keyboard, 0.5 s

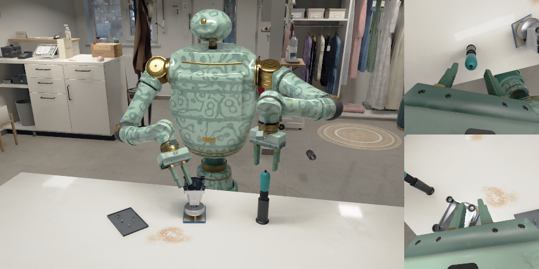R -64 588 1091, 39 71 -58, -84 1 -55, 28. L 214 509 1075, 0 100 1, -76 -1 65, 60. Base. Camera 735, 0 35 94, 100 0 0

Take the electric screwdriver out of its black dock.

R> a50 r4 s6 i16 e18 l6 z40
